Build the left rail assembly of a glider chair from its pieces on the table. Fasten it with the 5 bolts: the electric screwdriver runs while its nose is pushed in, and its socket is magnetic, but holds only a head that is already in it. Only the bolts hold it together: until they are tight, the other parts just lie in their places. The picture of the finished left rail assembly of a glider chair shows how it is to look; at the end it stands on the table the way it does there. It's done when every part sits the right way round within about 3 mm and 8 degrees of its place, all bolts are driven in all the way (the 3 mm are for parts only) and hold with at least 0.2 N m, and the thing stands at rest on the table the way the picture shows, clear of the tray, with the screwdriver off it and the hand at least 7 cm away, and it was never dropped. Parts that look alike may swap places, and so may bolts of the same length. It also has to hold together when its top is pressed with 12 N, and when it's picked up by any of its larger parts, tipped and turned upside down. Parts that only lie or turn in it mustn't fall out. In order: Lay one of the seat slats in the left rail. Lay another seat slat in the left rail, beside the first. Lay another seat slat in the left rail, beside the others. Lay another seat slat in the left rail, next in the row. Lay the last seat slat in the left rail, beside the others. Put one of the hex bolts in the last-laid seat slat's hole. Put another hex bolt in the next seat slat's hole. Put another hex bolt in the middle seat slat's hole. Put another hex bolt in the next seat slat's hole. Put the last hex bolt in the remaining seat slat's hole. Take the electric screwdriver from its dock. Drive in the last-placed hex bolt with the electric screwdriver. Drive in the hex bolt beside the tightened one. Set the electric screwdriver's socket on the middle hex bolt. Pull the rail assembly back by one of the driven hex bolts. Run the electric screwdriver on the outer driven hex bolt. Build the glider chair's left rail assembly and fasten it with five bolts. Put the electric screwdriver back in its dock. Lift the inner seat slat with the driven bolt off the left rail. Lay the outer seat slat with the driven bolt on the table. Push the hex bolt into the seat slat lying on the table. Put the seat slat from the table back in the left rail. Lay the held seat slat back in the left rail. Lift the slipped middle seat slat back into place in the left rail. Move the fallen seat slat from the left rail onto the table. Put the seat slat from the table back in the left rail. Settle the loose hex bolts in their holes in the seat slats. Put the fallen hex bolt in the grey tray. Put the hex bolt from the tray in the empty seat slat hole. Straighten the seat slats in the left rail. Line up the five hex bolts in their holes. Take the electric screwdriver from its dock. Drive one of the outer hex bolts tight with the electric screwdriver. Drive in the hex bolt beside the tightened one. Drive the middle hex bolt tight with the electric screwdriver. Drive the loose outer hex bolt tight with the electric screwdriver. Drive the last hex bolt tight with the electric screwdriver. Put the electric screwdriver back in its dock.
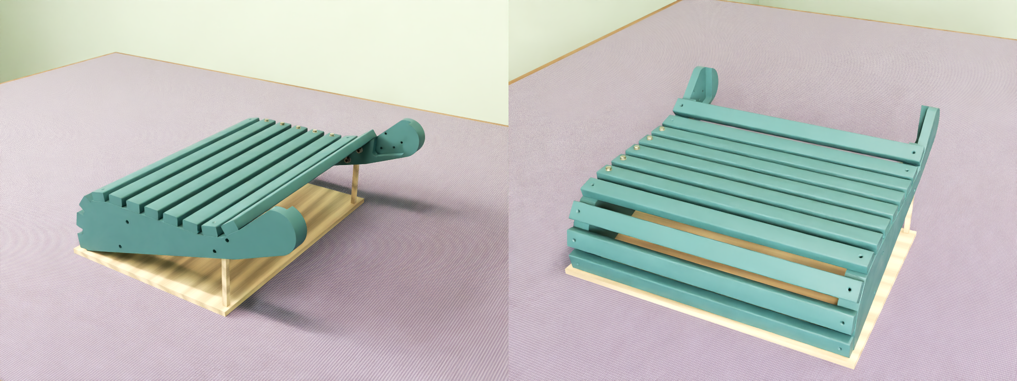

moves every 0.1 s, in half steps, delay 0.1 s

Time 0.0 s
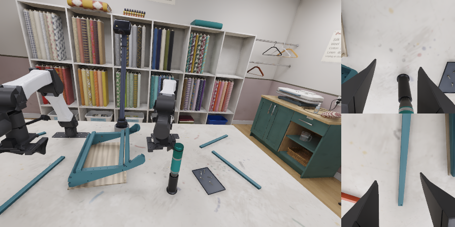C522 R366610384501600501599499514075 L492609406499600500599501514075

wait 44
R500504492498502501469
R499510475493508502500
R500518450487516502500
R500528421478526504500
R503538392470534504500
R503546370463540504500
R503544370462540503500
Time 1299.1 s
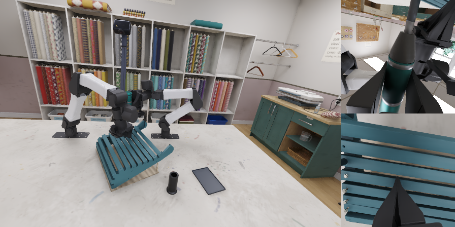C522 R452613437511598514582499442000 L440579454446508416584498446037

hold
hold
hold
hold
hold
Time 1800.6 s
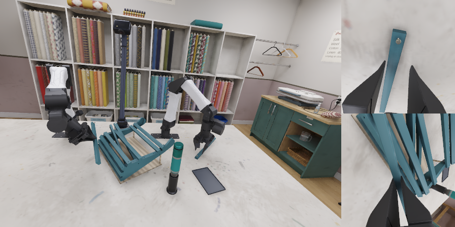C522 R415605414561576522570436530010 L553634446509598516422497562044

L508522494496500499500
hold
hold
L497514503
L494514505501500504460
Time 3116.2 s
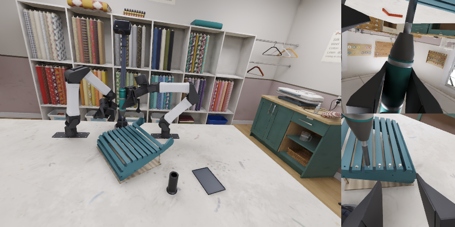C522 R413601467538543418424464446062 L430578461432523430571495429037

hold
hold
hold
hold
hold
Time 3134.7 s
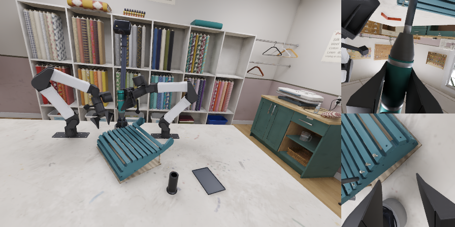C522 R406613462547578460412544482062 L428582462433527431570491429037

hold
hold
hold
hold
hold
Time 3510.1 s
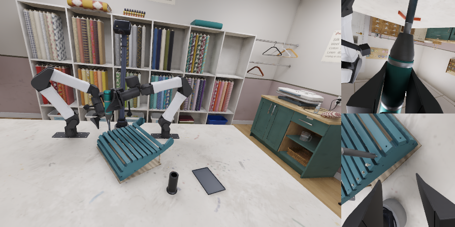C522 R406613461547578460412544482062 L414578448418524447553496415037

hold
hold
hold
hold
hold
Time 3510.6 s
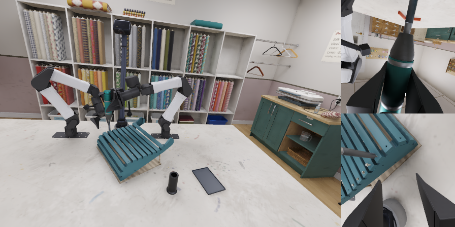C522 R406613461547578460412544482062 L414578448418524447553496415037

hold
hold
hold
hold
hold
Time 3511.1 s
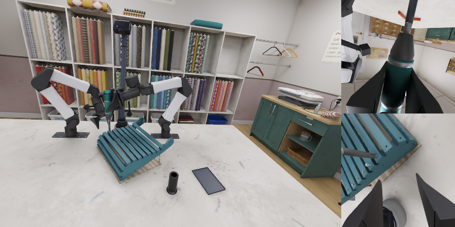C522 R406613461547578460412544482062 L414578448418524447553496415037

hold
hold
hold
hold
hold
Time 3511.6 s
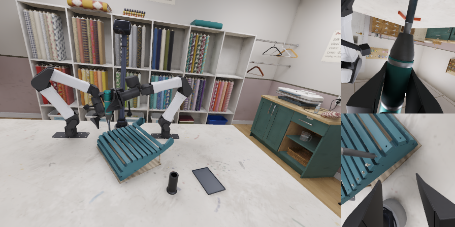C522 R406613461547578460412544482062 L414578448418524447553496415037

hold
hold
hold
hold
hold
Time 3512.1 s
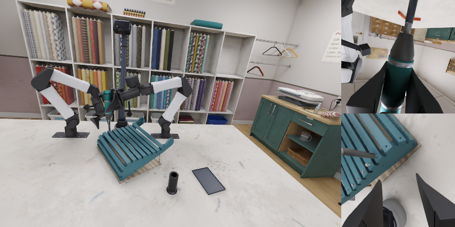C522 R406613461547578460412544482062 L414578448418524447553496415037

hold
hold
hold
hold
hold
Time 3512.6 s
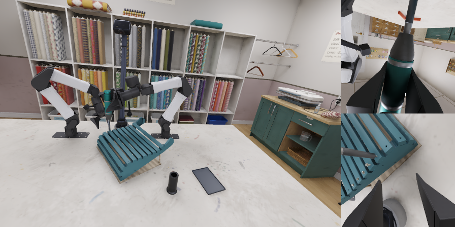C522 R406613461547578460412544482062 L414578448418524447553496415037

hold
hold
hold
hold
hold
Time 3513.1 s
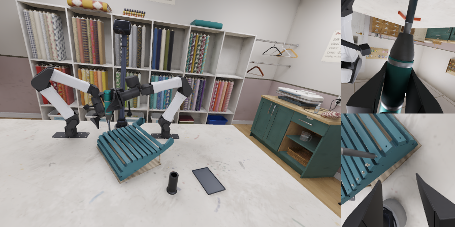C522 R406613461547578460412544482062 L414578448418524447553496415037

hold
hold
hold
hold
hold
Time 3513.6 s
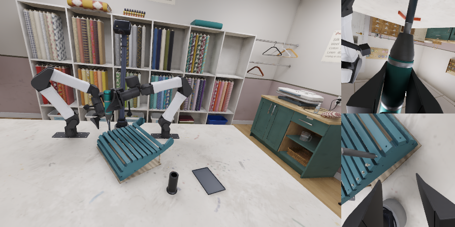C522 R406613461547578460412544482062 L414578448418524447553496415037

L497444497492500519500
L497478497498500508500
L506530500503500488500
L523592507512502466500
L534628512518502453500
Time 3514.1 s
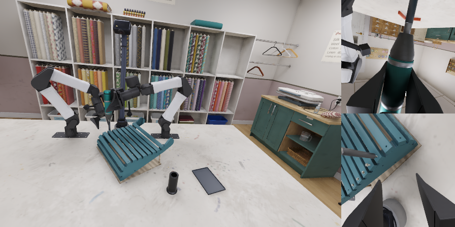C522 R406613461547578460412544482062 L414579448418524448553496415037

L536632511519502451500
L538630511
hold
hold
hold
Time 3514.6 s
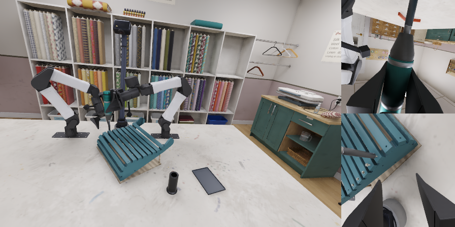C522 R406613461547578460412544482062 L413580448418526448553496415037

hold
hold
hold
hold
hold
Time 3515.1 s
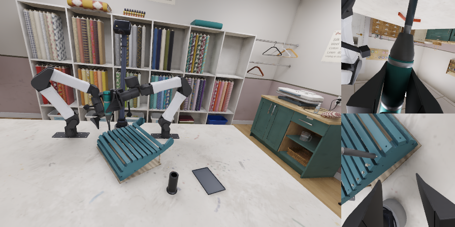C522 R406613461547579460412544482062 L413580448418526448552496415037

hold
hold
hold
hold
hold
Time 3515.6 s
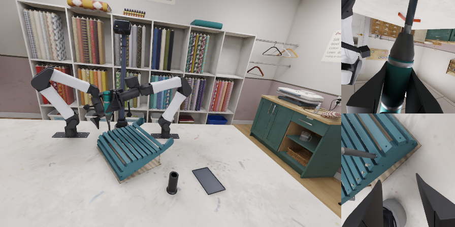C522 R406613461547579460412544482062 L413580448418526448552496415037

hold
hold
hold
hold
hold
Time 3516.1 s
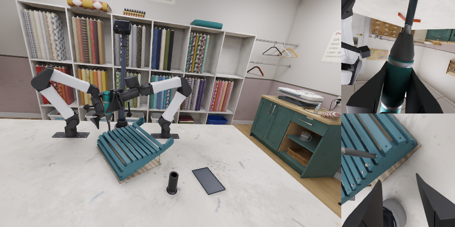C522 R406613461547579460412544482062 L413581448418526448552496415037

hold
hold
hold
hold
hold
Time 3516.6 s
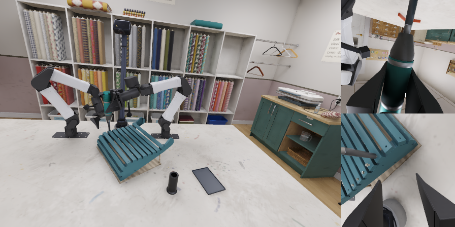C522 R406613461547579460412544482062 L413581448418526449552496415037

hold
hold
hold
hold
hold
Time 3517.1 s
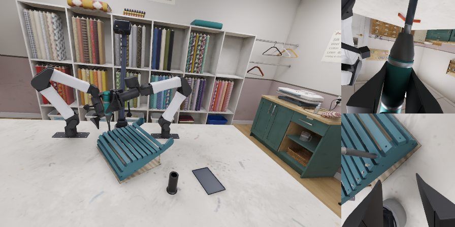C522 R406613461547579460412544482062 L413581448418526449552496415037

hold
hold
hold
hold
hold
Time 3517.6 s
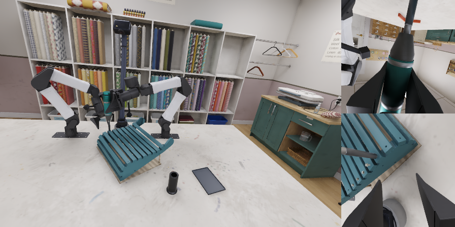C522 R406613461547579460412544482062 L413581447418526449552496415037

hold
hold
hold
hold
hold
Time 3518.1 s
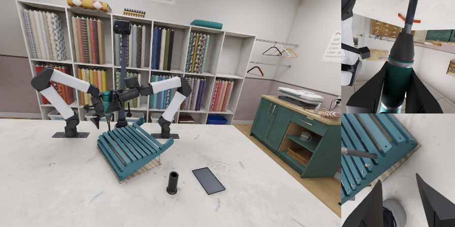C522 R406613461547579460412544482062 L413581447418527449552496415037

hold
hold
hold
hold
hold
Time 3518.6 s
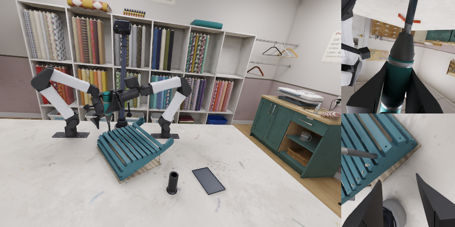C522 R406613461547579460412544482062 L413581447418527449552496415037

hold
hold
hold
hold
hold
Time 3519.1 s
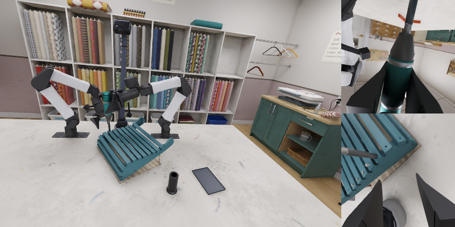C522 R406613461547579460412544482062 L413581447418527449552496415037

L542616514
L542618514517500455500
L541620516
hold
L541620516
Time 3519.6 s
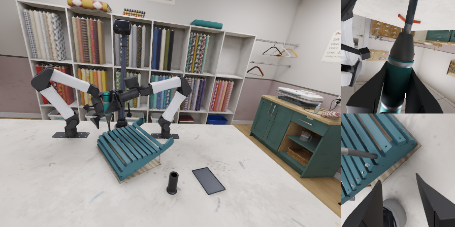C522 R406613461547579460412544482062 L413581448418527449552496415037

hold
L541620516517500455500
hold
L541620516
hold
